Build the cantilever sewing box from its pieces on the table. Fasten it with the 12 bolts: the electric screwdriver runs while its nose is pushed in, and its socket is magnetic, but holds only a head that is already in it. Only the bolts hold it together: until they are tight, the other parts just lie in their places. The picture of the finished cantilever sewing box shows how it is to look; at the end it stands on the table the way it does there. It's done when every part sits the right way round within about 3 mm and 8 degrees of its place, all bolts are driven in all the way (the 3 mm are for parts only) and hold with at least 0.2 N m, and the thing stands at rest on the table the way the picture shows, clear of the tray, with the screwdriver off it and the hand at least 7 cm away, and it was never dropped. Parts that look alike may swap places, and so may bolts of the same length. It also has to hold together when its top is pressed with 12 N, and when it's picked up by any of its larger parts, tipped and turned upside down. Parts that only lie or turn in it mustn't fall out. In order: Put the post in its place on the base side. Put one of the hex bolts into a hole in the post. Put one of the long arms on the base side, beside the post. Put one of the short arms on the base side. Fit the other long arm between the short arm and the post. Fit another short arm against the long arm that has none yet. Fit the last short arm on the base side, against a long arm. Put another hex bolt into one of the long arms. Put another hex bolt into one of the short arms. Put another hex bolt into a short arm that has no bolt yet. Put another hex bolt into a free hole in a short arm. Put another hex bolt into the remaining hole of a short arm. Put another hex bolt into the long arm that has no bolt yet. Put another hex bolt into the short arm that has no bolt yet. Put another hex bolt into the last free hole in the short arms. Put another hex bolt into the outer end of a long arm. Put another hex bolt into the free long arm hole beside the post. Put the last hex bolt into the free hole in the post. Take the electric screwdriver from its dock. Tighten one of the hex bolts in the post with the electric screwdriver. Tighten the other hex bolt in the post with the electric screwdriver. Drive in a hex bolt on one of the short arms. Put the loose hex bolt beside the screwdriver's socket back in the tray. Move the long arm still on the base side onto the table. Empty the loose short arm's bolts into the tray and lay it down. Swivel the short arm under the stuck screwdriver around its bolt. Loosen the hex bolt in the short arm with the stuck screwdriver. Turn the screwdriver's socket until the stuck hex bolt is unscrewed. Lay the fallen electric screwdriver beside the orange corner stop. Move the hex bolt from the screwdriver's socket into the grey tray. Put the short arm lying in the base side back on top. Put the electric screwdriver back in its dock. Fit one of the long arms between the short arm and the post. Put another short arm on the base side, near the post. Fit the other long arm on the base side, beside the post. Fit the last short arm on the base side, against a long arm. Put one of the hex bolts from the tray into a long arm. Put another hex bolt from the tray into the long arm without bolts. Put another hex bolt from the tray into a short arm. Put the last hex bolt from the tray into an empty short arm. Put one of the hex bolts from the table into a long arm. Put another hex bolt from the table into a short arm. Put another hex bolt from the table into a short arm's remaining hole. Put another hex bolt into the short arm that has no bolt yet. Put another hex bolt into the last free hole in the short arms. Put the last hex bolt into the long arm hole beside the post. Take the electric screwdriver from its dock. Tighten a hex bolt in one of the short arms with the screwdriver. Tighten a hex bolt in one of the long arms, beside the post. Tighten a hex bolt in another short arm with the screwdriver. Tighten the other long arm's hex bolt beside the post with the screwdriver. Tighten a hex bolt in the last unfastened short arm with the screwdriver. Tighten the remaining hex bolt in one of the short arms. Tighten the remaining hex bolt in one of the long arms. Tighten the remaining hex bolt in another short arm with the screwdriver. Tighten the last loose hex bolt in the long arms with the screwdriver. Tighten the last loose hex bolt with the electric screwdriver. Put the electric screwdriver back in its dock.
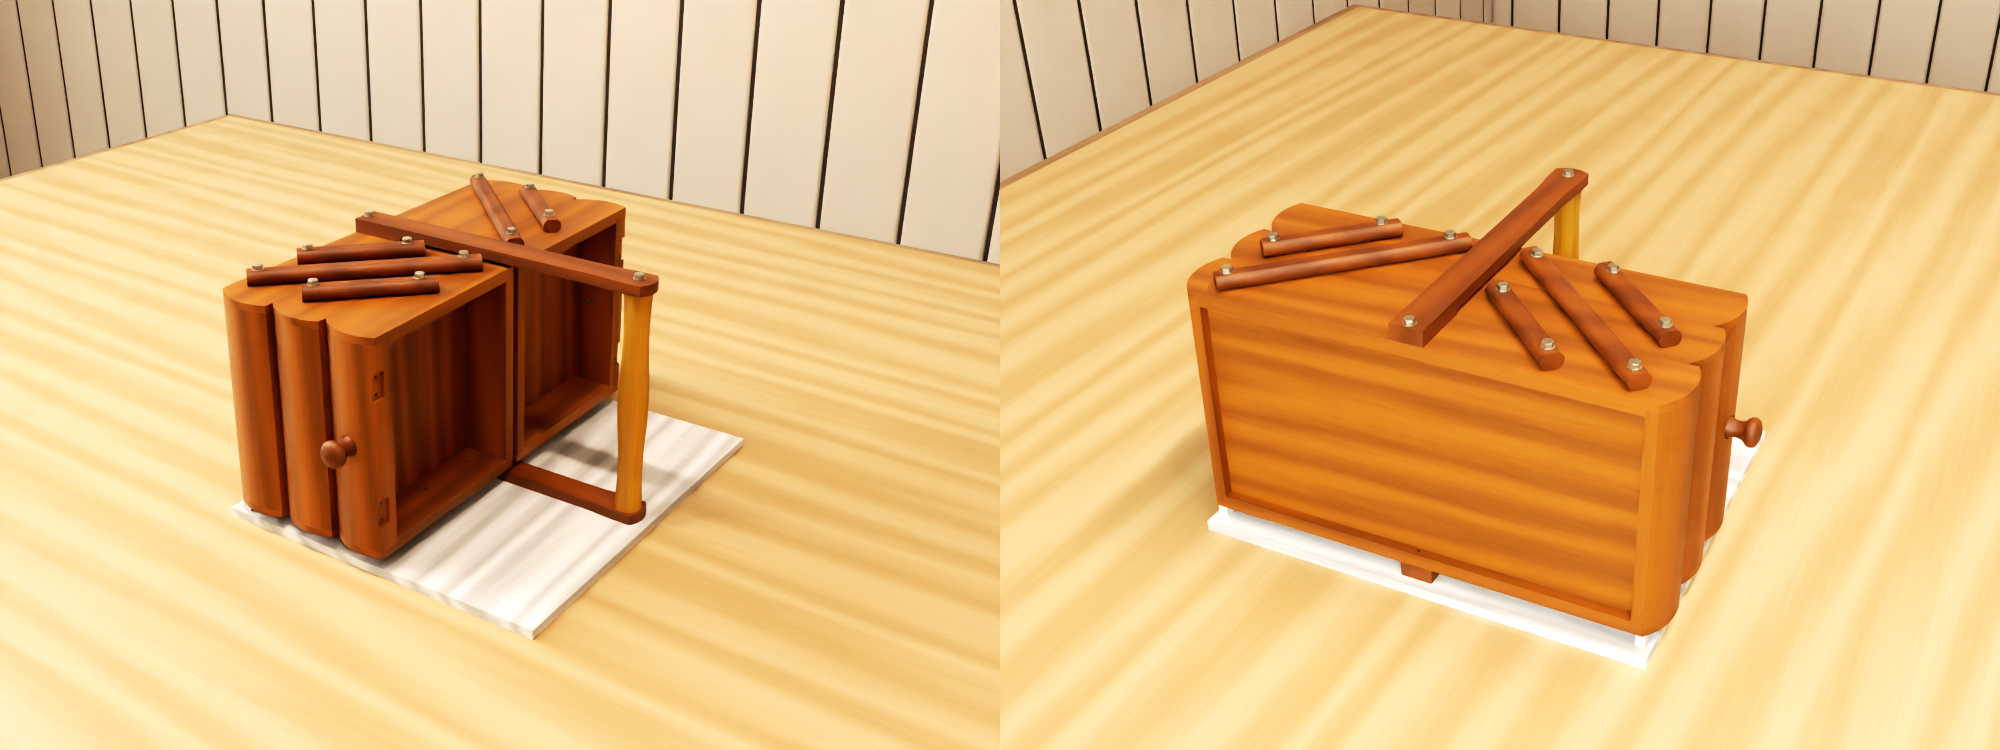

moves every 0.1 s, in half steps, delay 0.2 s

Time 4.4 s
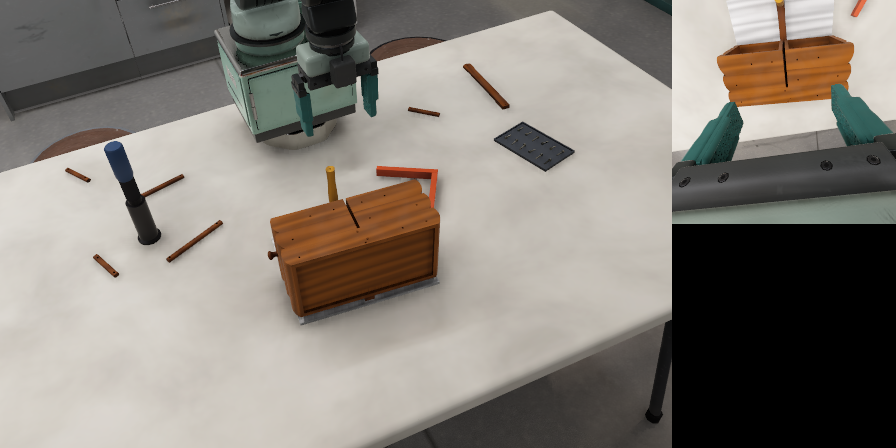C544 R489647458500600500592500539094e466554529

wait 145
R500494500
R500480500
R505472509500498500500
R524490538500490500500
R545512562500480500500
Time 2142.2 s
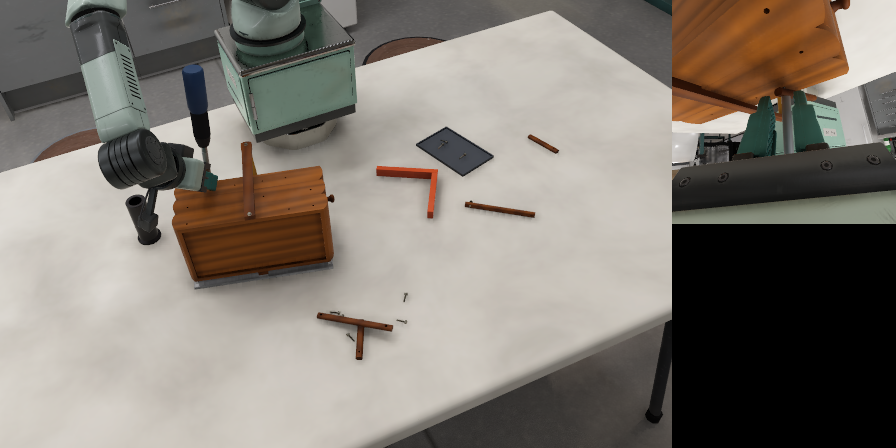C544 R427685472524574563406501534022e400598502

R499502499500534500500
R499500501500534500500
R499498501500532500500
R500498500500532500500
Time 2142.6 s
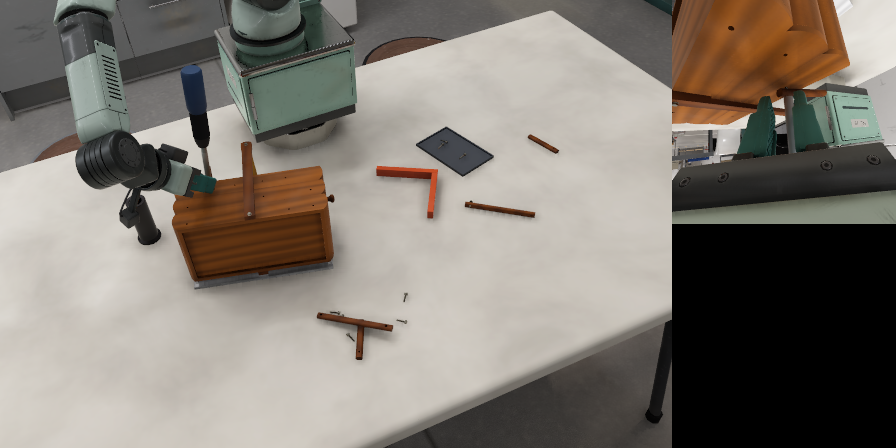C544 R426685472539573556418500557022e395598506

R500500500500534500500
R499500501500534500500
R499500501499532499500
R499500501499532499500
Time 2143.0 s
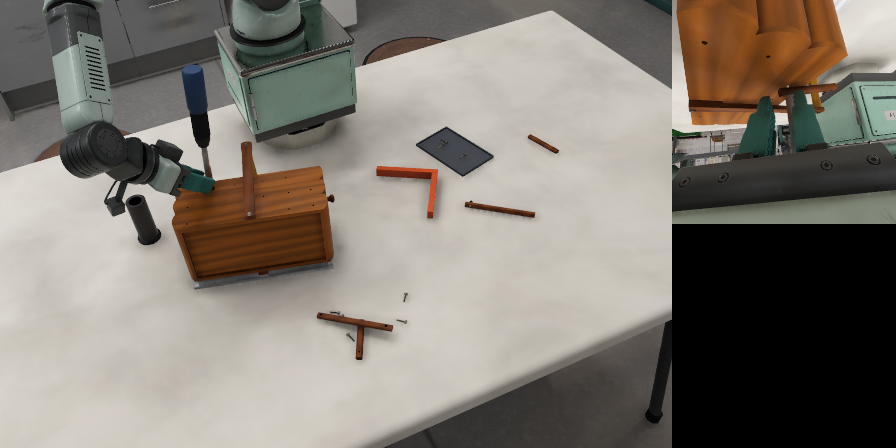C544 R426685472552573545435500576022e391595512

R500500500500532500500
R501500501500534500500
R501500501500534500500
R501500499500532500500
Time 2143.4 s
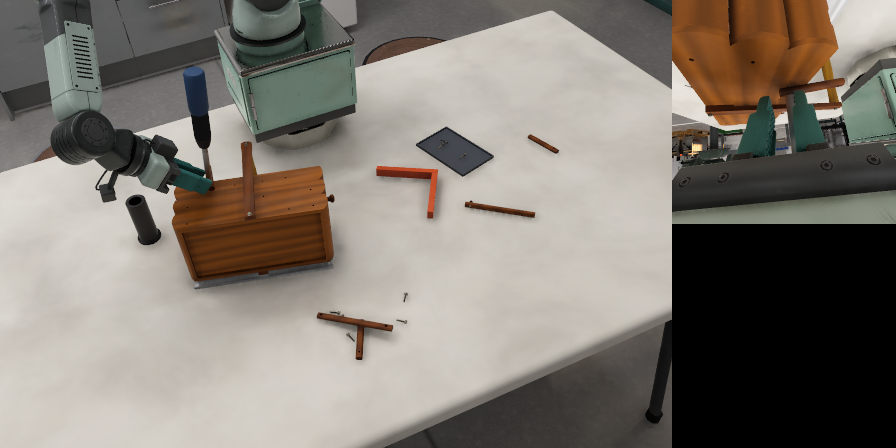C544 R426685472561573530455500590023e387592518

R501500499500532500500
R501500499500532500500
R501498499500534500500
R501498499499534499500
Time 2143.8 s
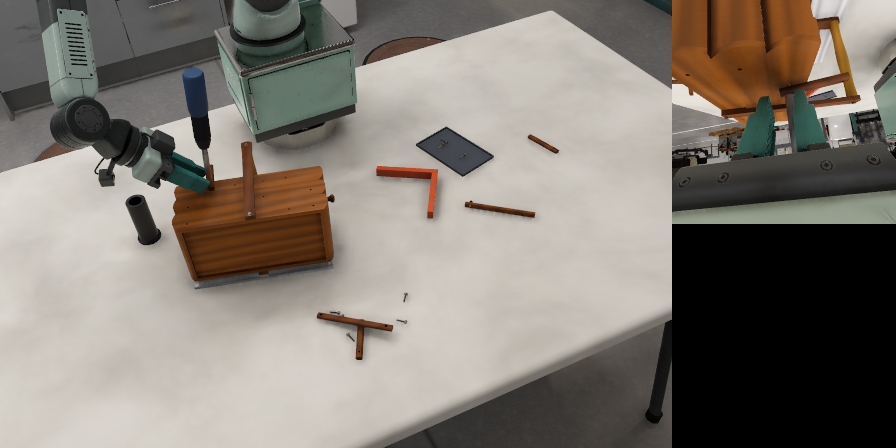C544 R426685472567573515478500598024e385589525

R503500497499532499500
R500500497500534500500
R500498497499534501500
R500498497499534501500
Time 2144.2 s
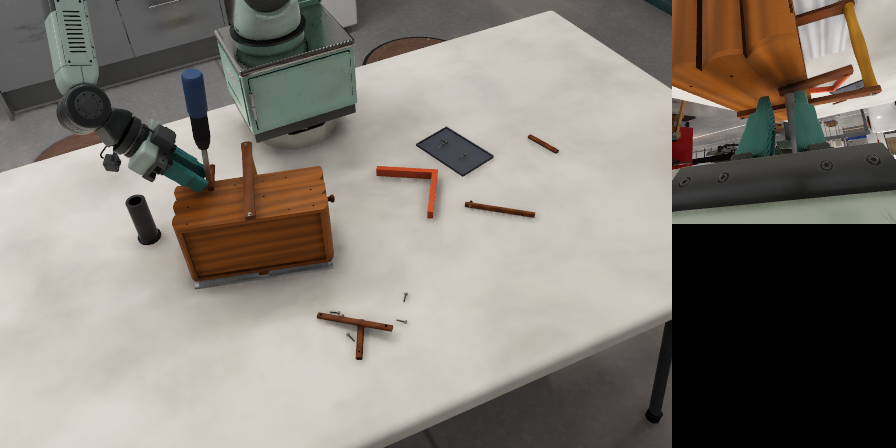C544 R426685473569573498503499600023e383585532

R502500496499534501500
R500500497500534500500
R500500497499534499500
R500500497497534500500
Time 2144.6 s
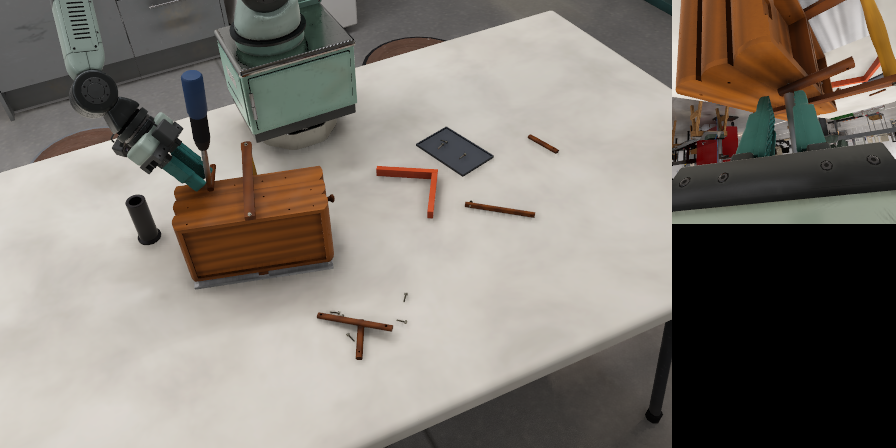C544 R426685473566573481528499596023e382582538

R500500497499534501500
R499498499500528500500
R497498497
R497500497499504501500
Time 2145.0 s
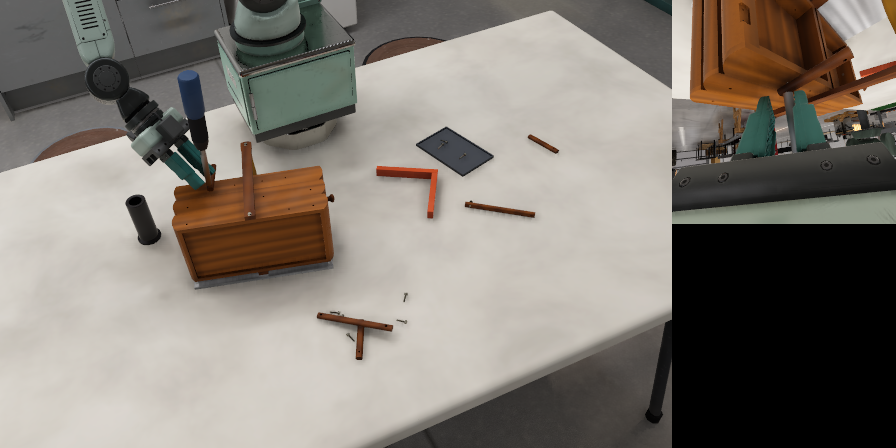C544 R426685473559573466550500586023e381580545

R499500496
hold
hold
hold
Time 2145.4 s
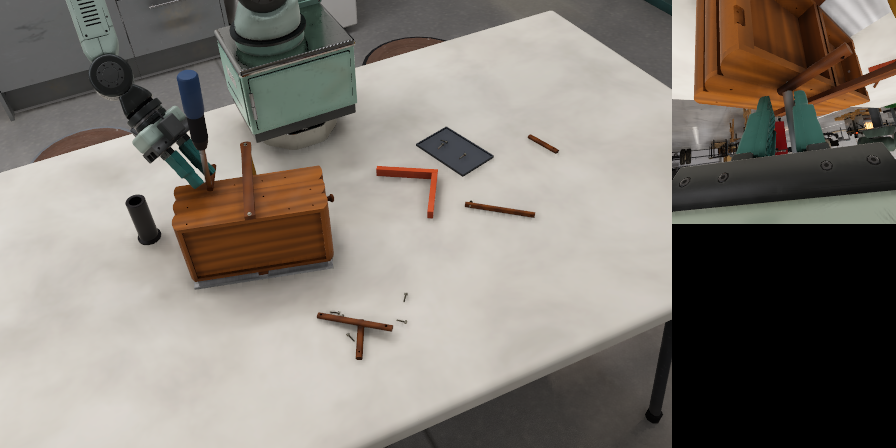C544 R426685473559573465552500586023e381580545

hold
hold
hold
hold
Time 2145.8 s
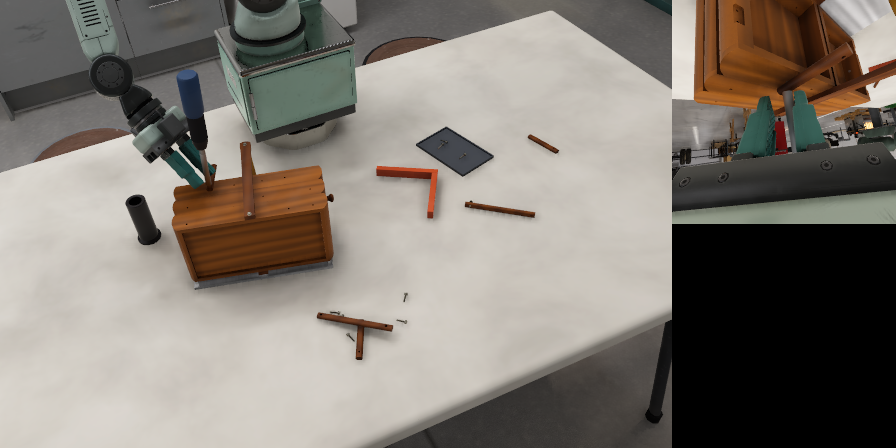C544 R426685473559573465552500586023e381580545

hold
hold
hold
hold
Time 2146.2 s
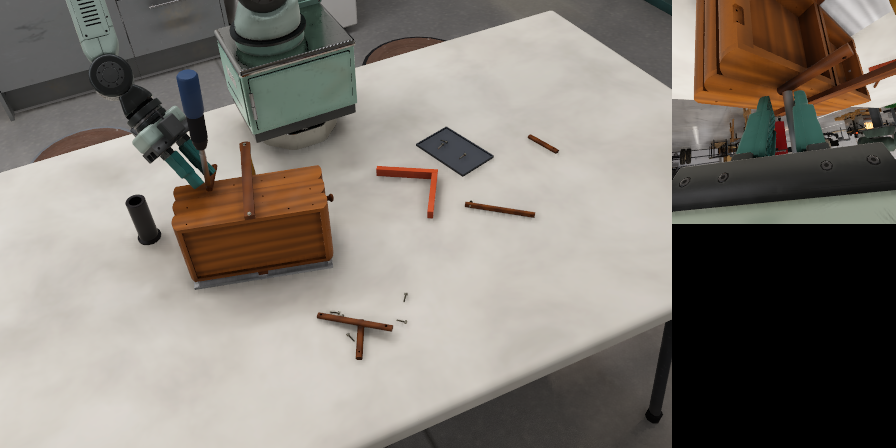C544 R426685473559573465552500586023e381580545

hold
hold
hold
hold
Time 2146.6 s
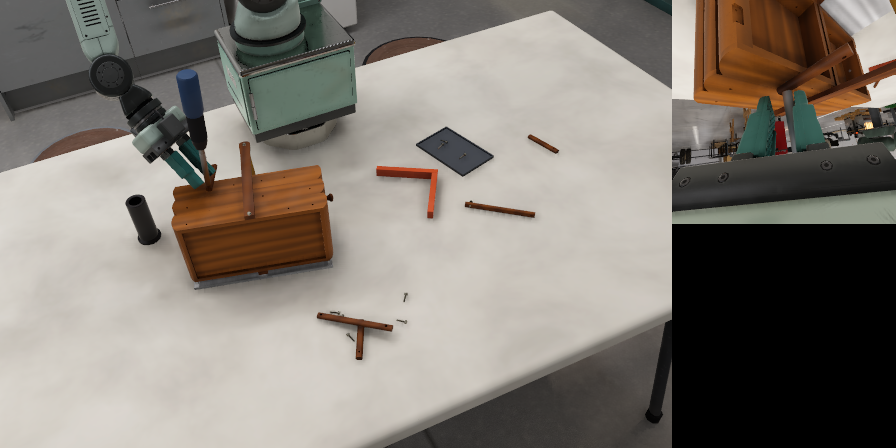C544 R426685473559573465552500586023e381580545

hold
hold
hold
hold
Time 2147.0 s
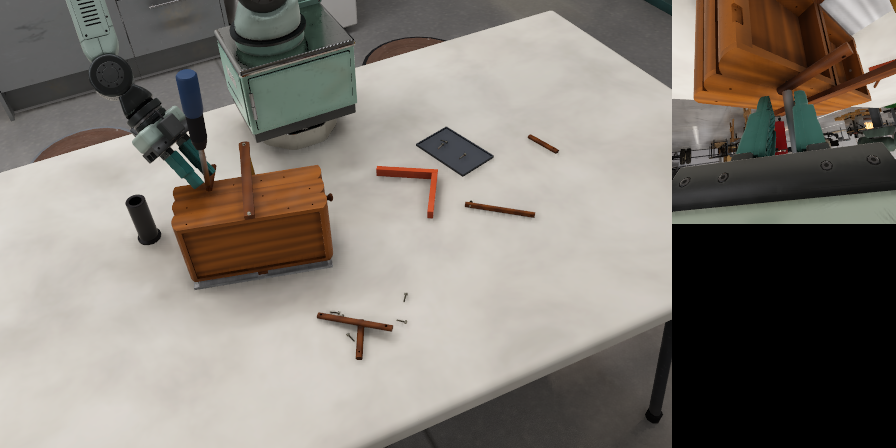C544 R426685473559573464552500586023e381580545

hold
hold
hold
hold
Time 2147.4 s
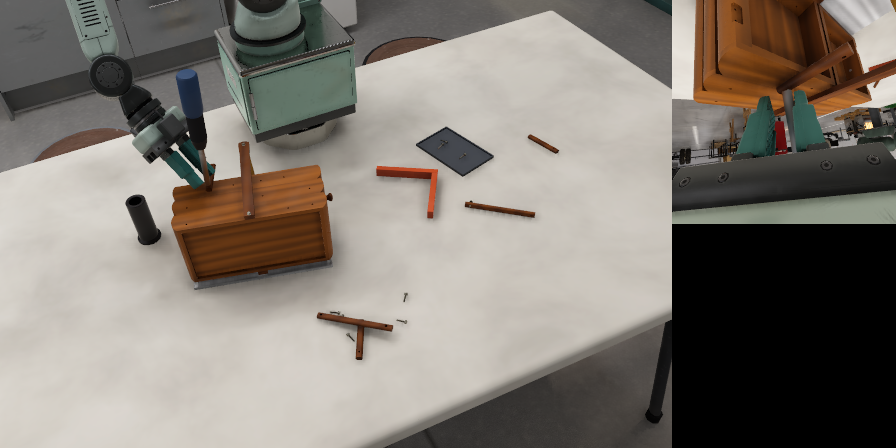C544 R426685473559573464552500586023e381580545

hold
hold
hold
hold
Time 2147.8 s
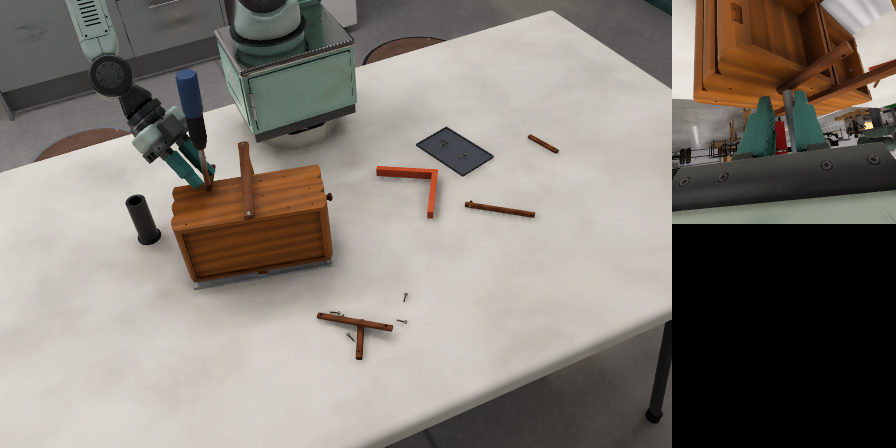C544 R426685473559573465551500586023e381580545

hold
hold
hold
hold
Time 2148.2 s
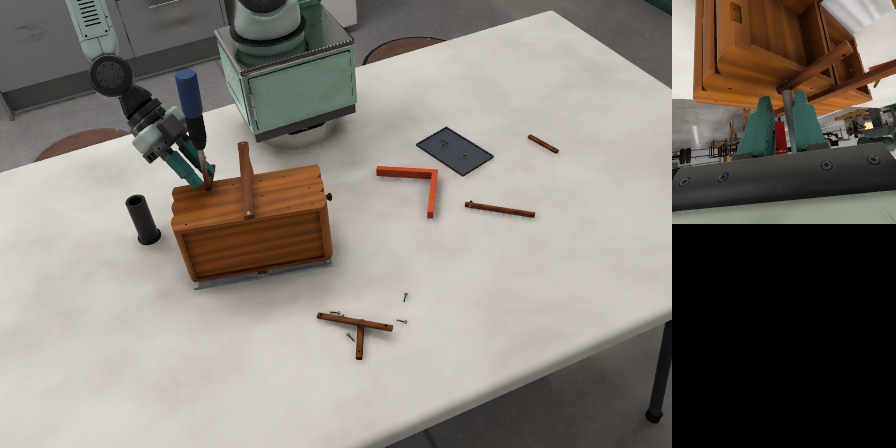C544 R426685473559573464552500586023e381580545

hold
hold
hold
hold
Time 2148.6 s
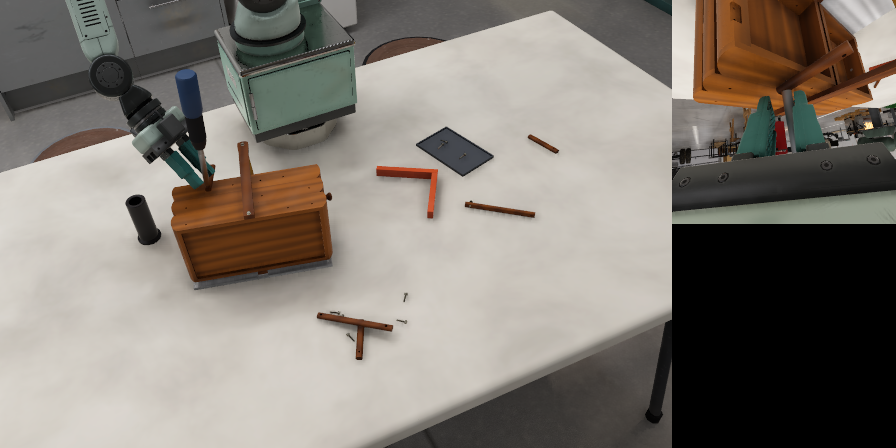C544 R426685473559573465551500586023e381580545

hold
hold
hold
hold
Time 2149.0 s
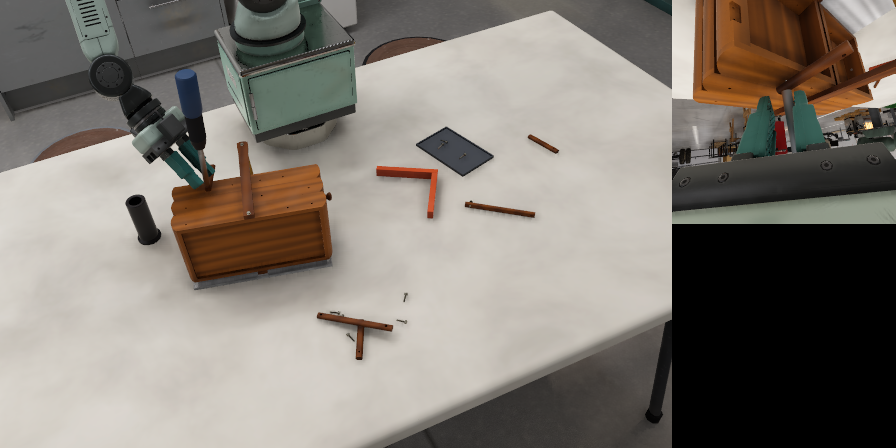C544 R426685473559573464552500586022e381580545

hold
hold
hold
hold
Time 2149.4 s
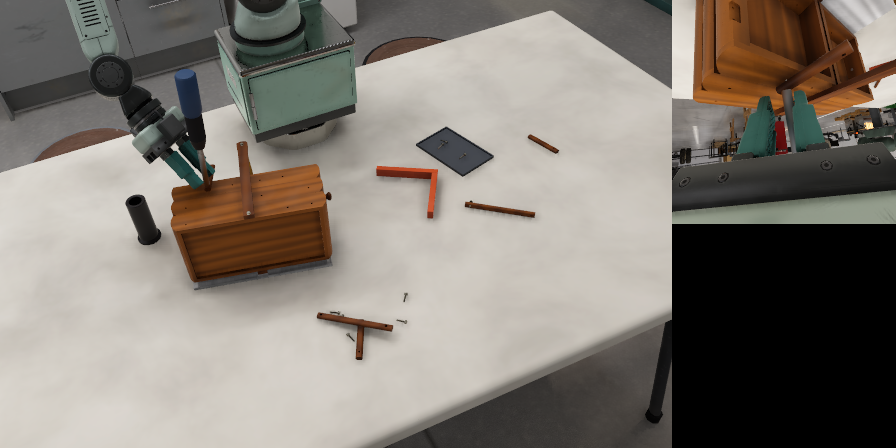C544 R426685473559573464552500586023e381580545

hold
hold
hold
hold
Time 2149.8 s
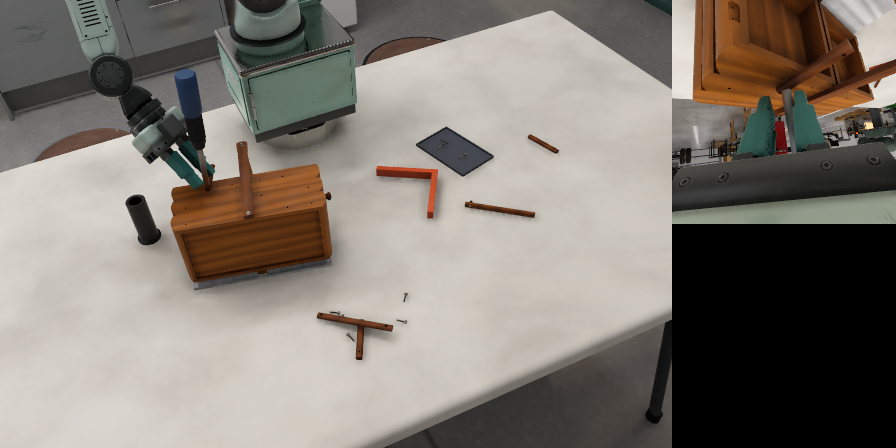C544 R426685473558573464552501586022e381580545

hold
hold
hold
hold
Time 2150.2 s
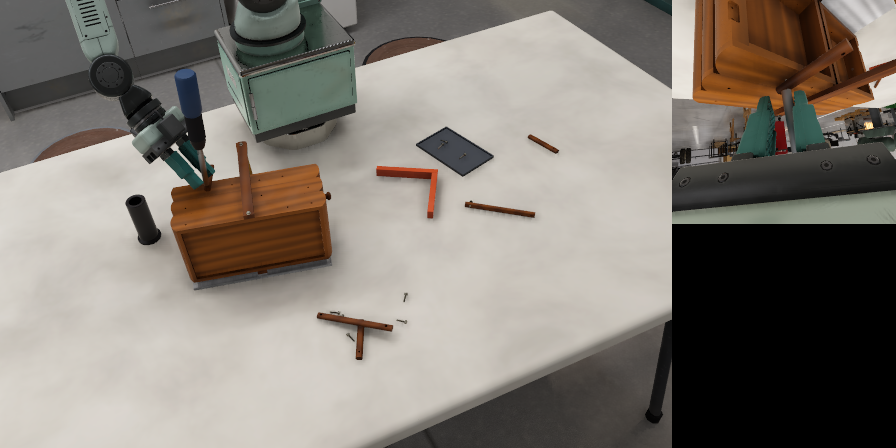C544 R426685473558573464552501586022e381580545

hold
hold
hold
hold
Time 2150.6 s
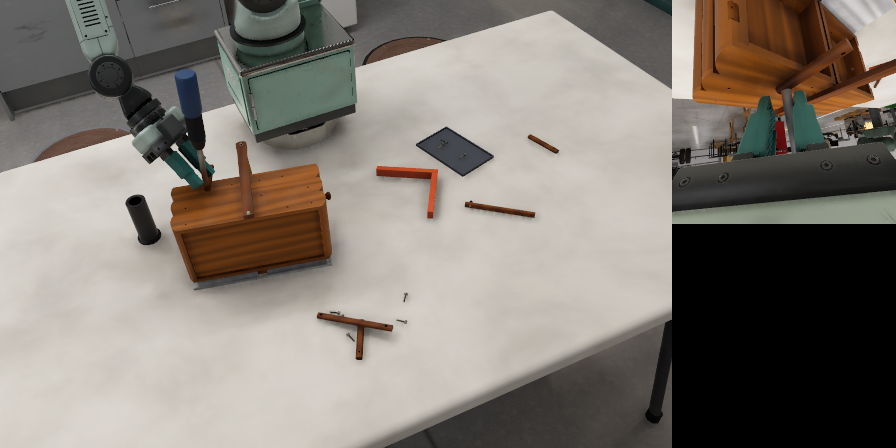C544 R426685473559573464552500586022e381580545

hold
hold
hold
hold
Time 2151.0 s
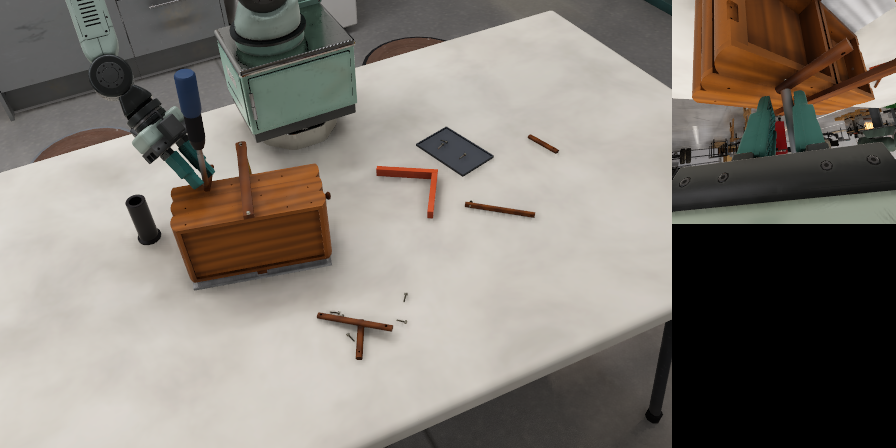C544 R426685473558573464552501586023e381580545

hold
hold
hold
hold
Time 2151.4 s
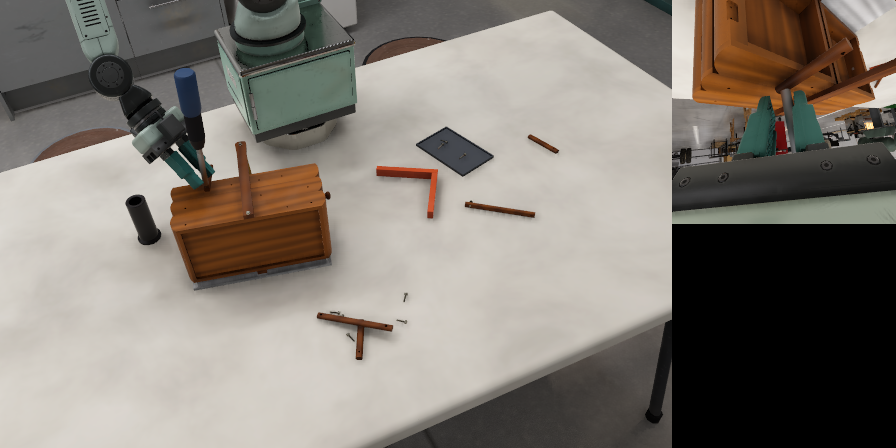C544 R426685473558573464552500586023e381580545

hold
hold
hold
hold
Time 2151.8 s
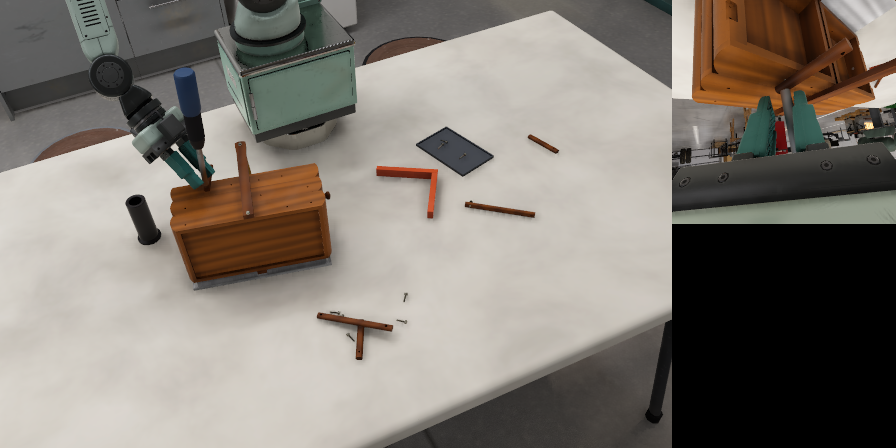C544 R426685473558573464552501586022e381580545

hold
hold
hold
hold
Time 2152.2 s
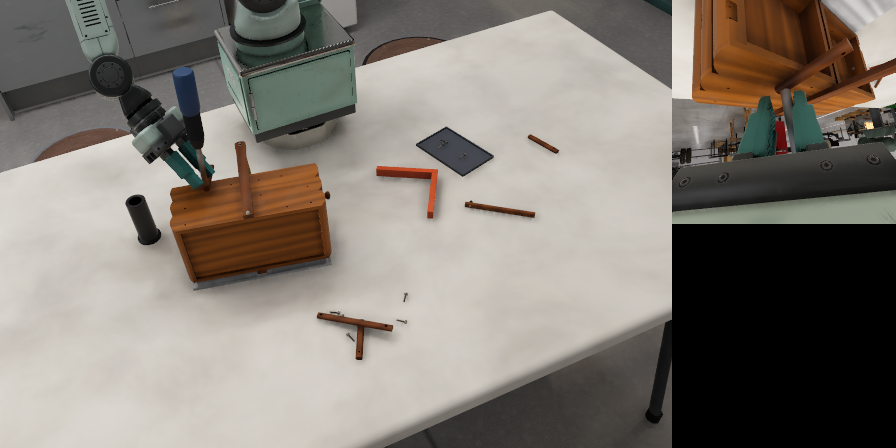C544 R426685473558573464552501586023e381580545

hold
hold
hold
hold
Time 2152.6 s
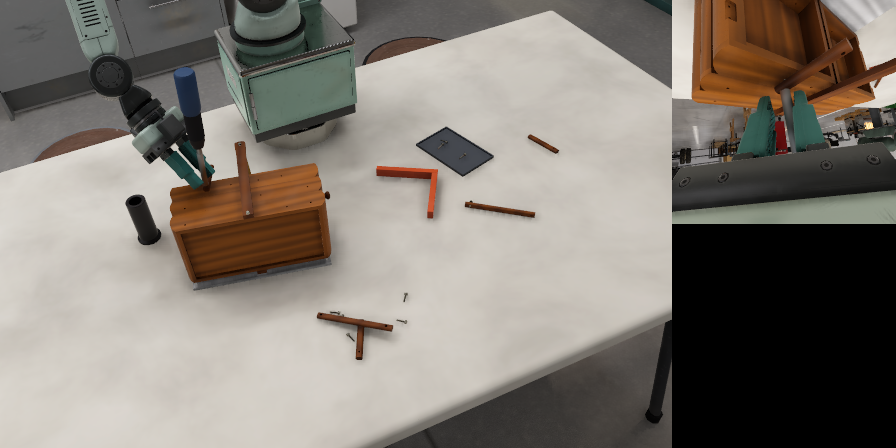C544 R426685473559573464552500586022e381580545

hold
hold
hold
hold
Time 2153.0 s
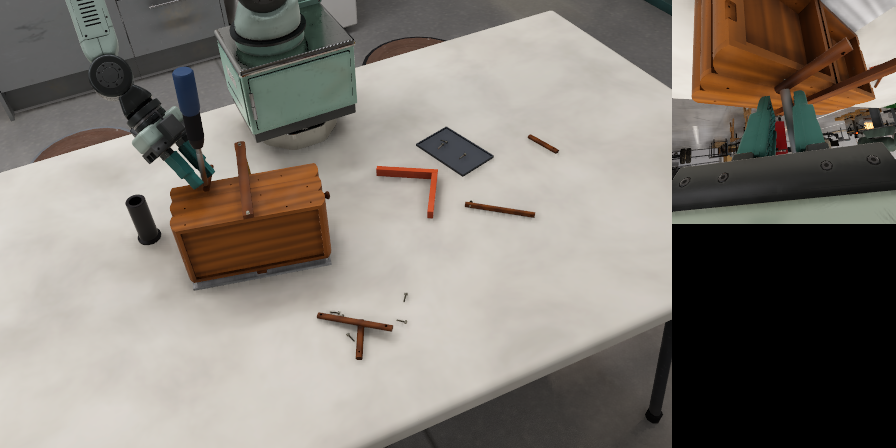C544 R426685473558573464552501586022e381580545

R498500504500500503506
R495500513497500508500
R497500517494500511478
R500500511496500507500
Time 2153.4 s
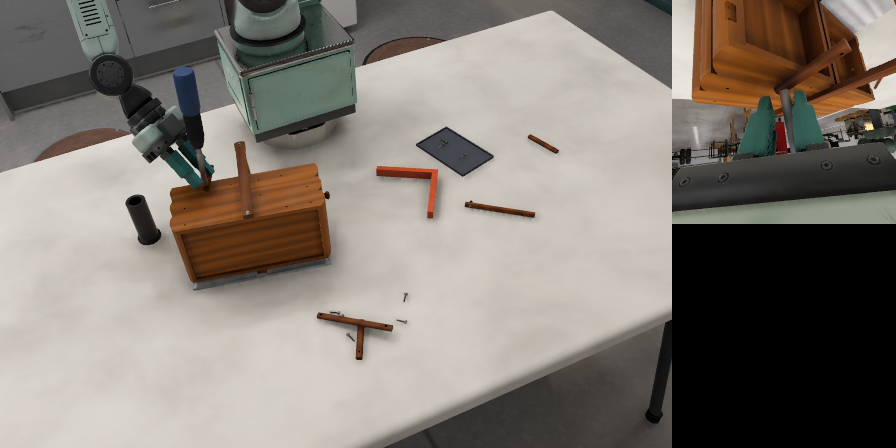C544 R425685474556574464552503586022e381579546

R498500504
hold
hold
hold
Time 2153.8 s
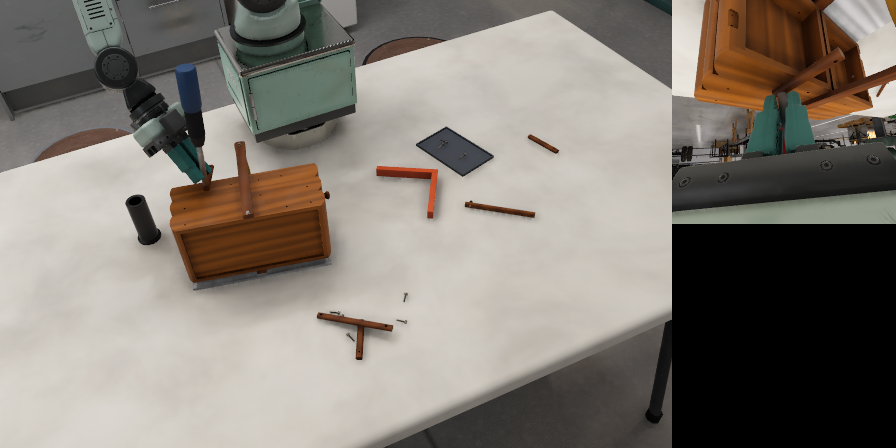C544 R425685475554575462552507585010e381578548

R504500502500494500500
R504500502501480499500
R504500499501468499500
R504500499500464500500
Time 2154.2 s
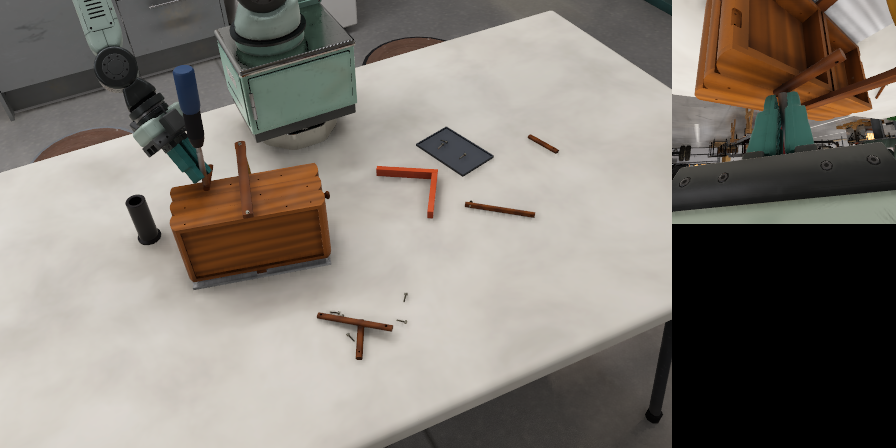C544 R425685475556575465546507588010e382578547

R504500499501462499500
R503500497499466499500
R503500497499464499500
R504500496501464499500
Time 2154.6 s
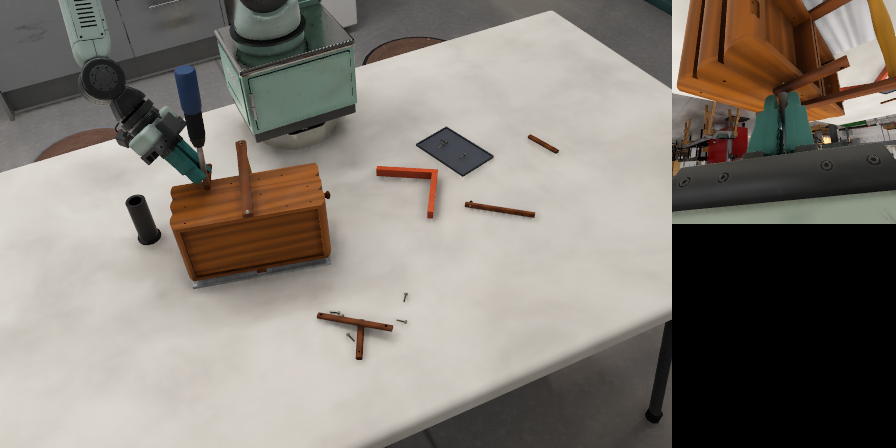C544 R425685475563576481521507598010e383580540

R503500494500464500500
R503500494499466499500
R503500494499466499500
R504500496499466499500
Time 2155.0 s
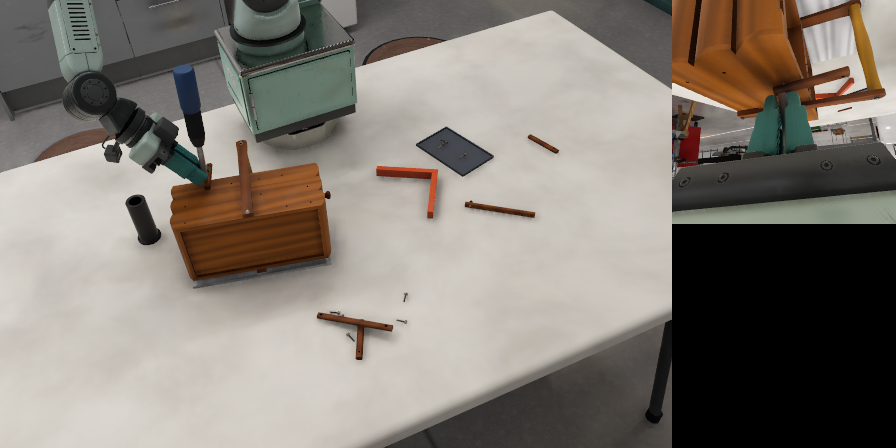C544 R425685475566576500494506600010e383584533

R506500495499466499500
R506500495499466499500
R504498496499466499500
R504498496499466499500
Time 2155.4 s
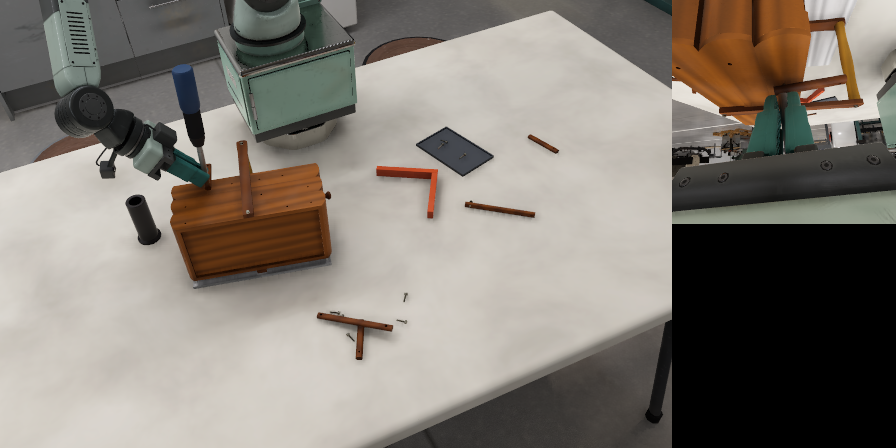C544 R425685475564575517467506594010e385588526

R504500496499466499500
R504498496500466500500
R504498496500464500500
R504498499501464499500
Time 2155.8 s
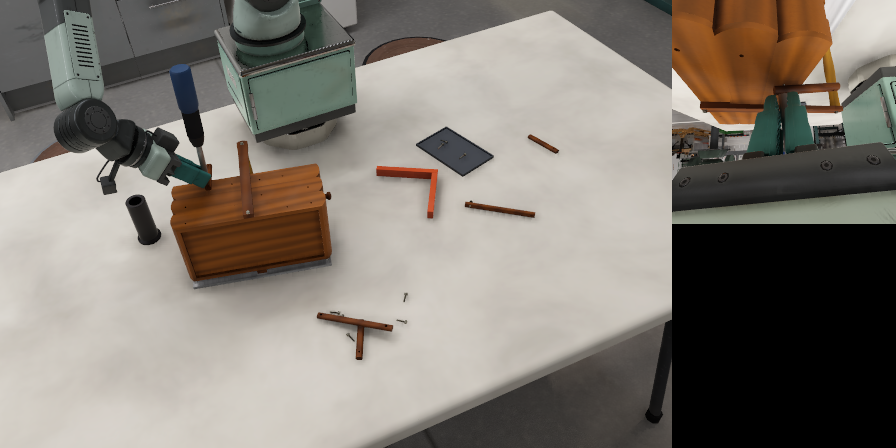C544 R425685474557576533444506582010e387591519

R504498499500464497500
R506498497500466497500
R506498497500466497500
R504498499499464499500
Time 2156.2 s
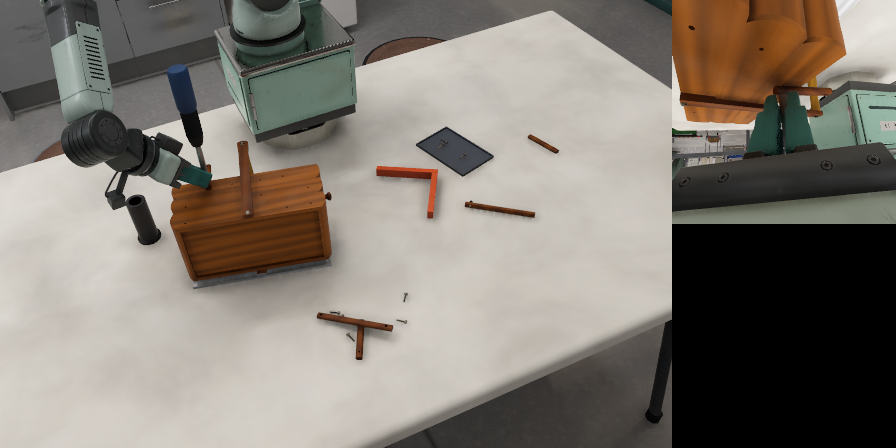C544 R426685474546575547424506564010e391594513

R506498500500466500500
R506498500501466499500
R506498500501464499500
R504498499501464499500
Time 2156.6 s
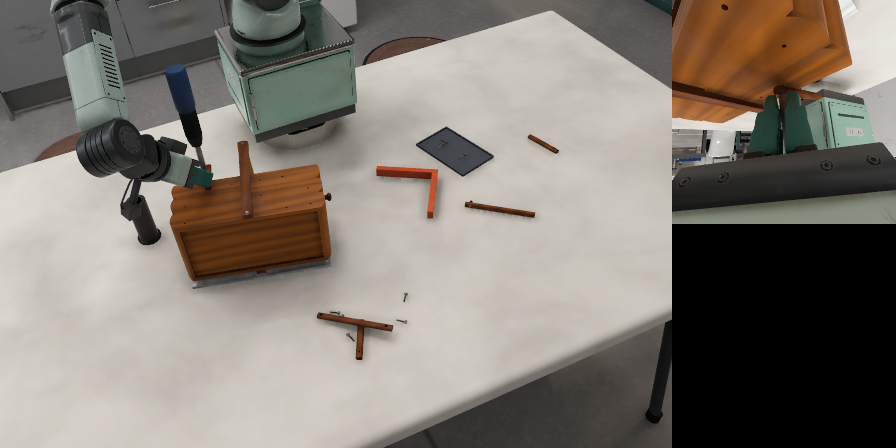C544 R426685474532576557409506542010e395596508

R504498499501470499500
R504498499501484499500
R504498502501496499518
hold
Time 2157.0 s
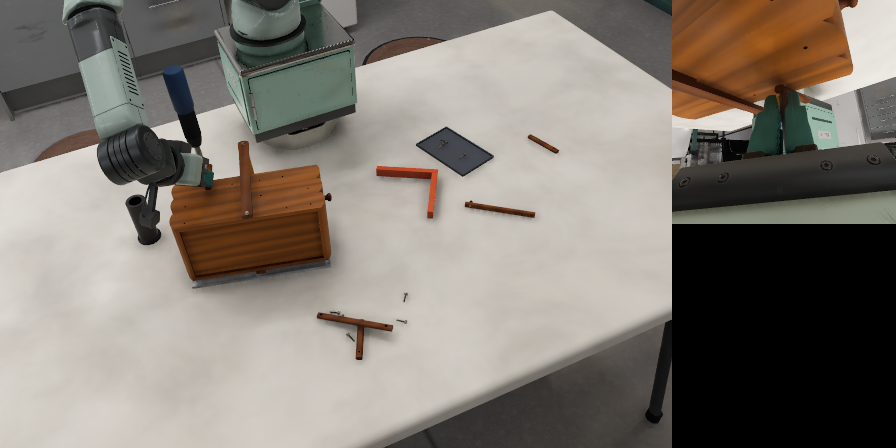C544 R426686474519575563403506522010e399597504

hold
R501500499500500500500
hold
hold
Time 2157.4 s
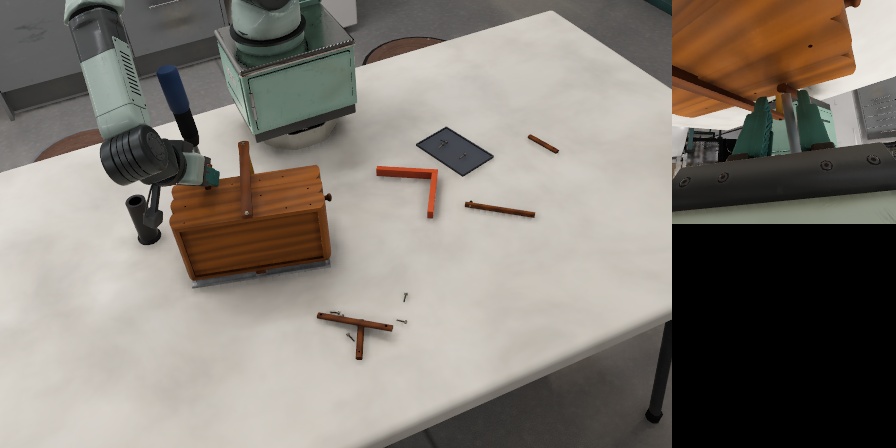C544 R426685474519575563403506522028e399597504

R499500501501506501500
R499500499508518506500
R497500497511528509500
R499500499505532506500
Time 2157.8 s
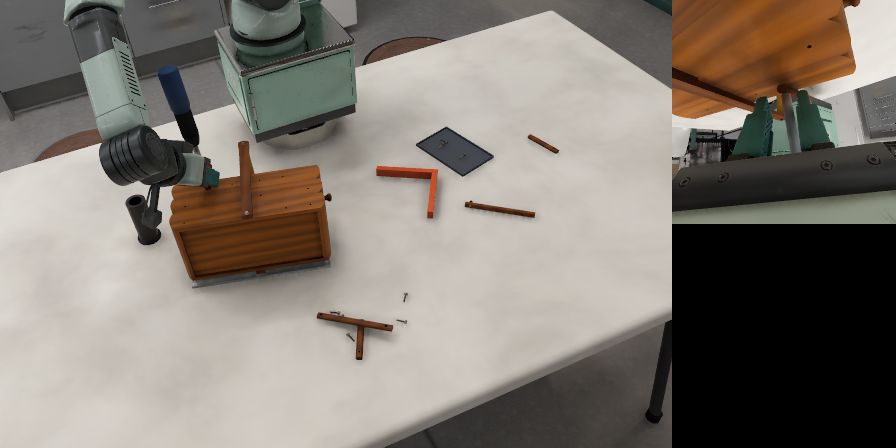C544 R426685474522574564404504528028e399597504

R499500501501534501500
R499500501500534500500
R499500499500534500500
R500500500500532500500
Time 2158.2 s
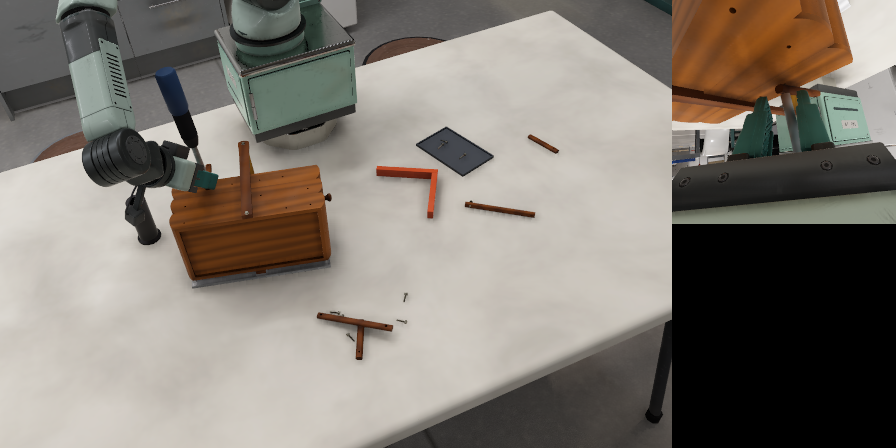C544 R426685474535573558414500552028e396597507

R499500501500532500500
R499500501500532500500
R500500500500532500500
R500500500500534500500
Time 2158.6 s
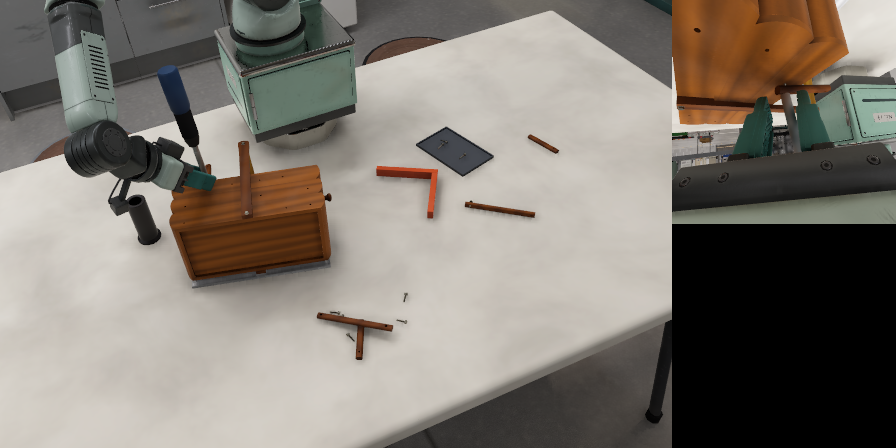C544 R426685474549573548430500571028e392595512

R499498501499534499500
R499500501499532499500
R500500500500532500500
R500500500500532500500
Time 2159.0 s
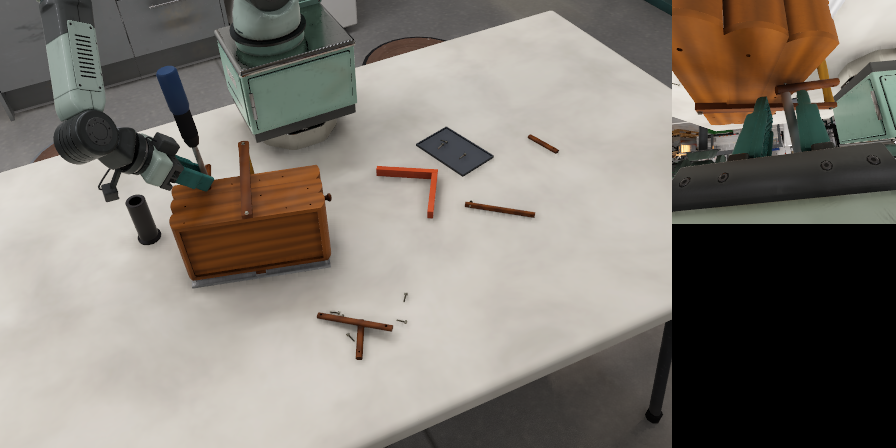C544 R426685474559573534450500586028e388592518

R499500501500532500500
R499500501500534500500
R499500501500534500500
R499498501500532500500
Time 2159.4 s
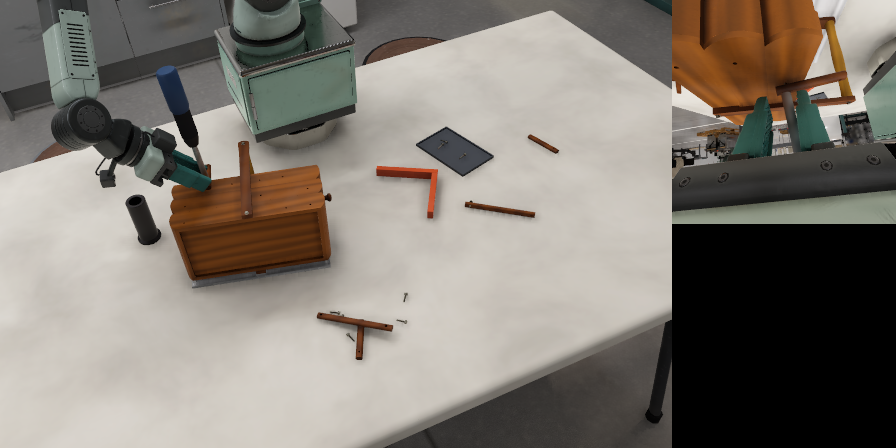C544 R426685474566573518473500596028e385588525

R500498500500532500500
R500500500500532500500
R500500503500532500500
R501500501500532500500
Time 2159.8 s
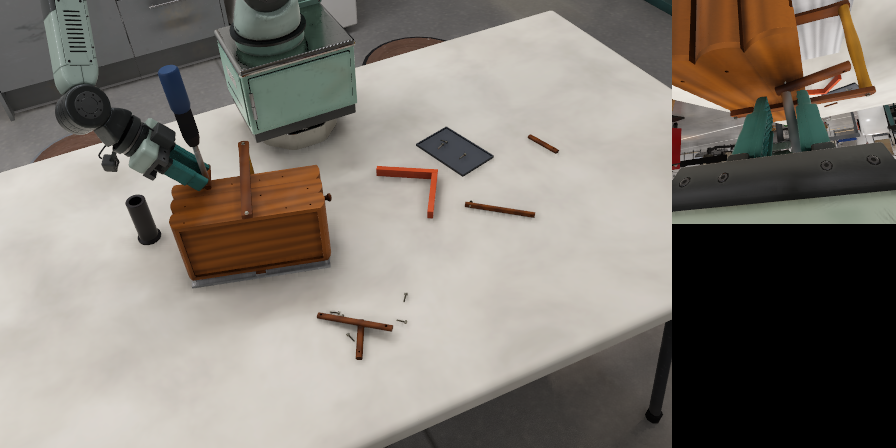C544 R425685474568573502498500600028e383585531

R500500500500532500500
R499500501500534500500
R500500503499534501500
R501500501499532501500
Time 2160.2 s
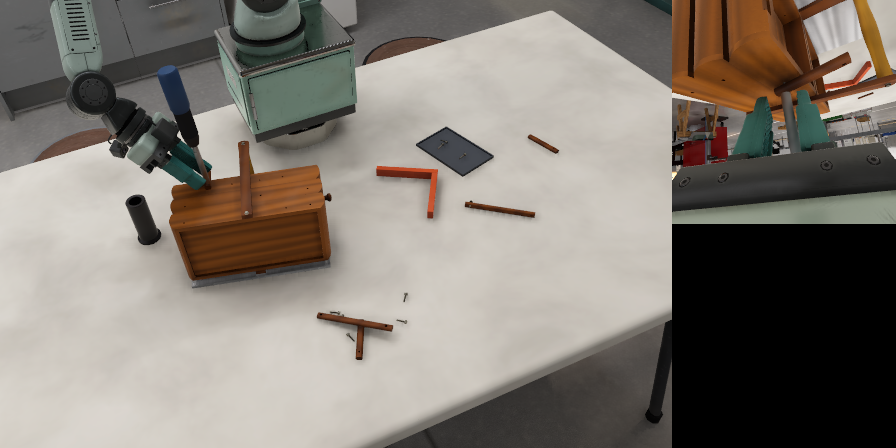C544 R425685475567573485523500597028e382582538

R501500501500532500500
R500500500500532500500
R499500501499528499500
hold
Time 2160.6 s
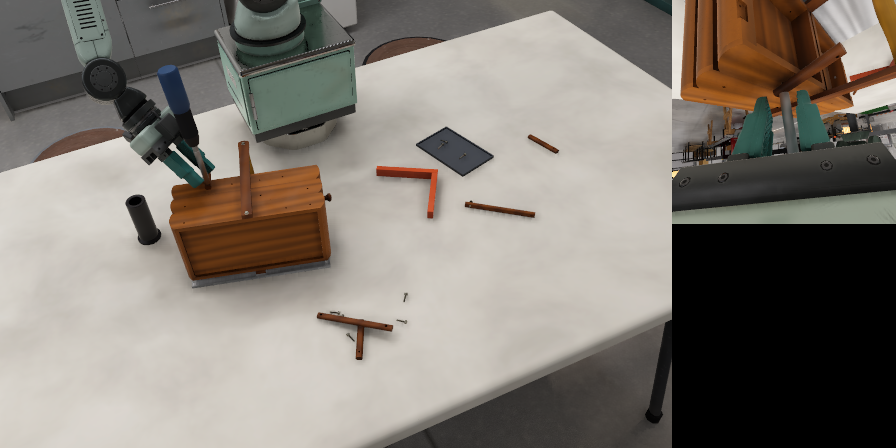C544 R426685475561573471543500590028e382580543

R500500500500504500500
hold
hold
hold
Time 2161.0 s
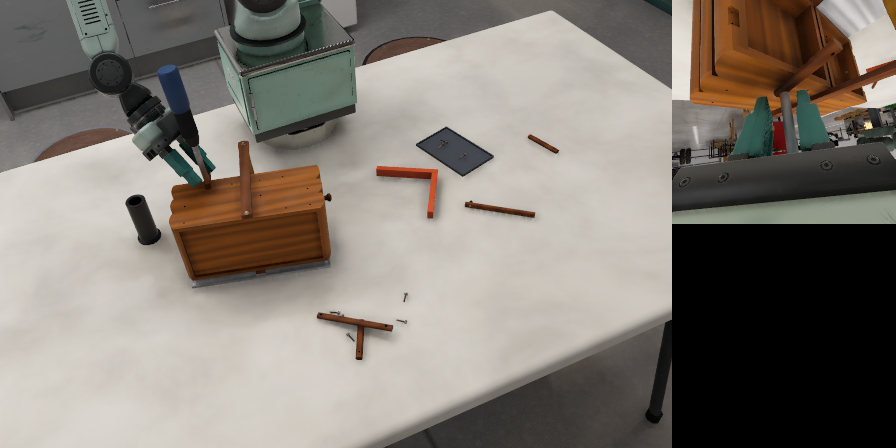C544 R425685475558573465552500586028e380580547

hold
hold
hold
hold
